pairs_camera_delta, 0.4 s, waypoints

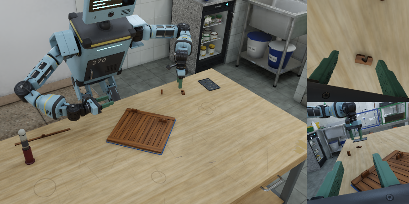R -249 -10 1711, 83 -31 47, 56 49 -67, 52. L 172 -122 2027, -2 82 57, -6 -57 82, 66. Base. Camera 1143, 3 -82 -57

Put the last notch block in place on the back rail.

R: position x=+0 y=+0 z=+0 rotation rx=+0.0 ry=-0.1 rz=+0.0 | L: position x=+38 y=+3 z=+37 rotation rx=-0.1 ry=-2.2 rz=-1.3
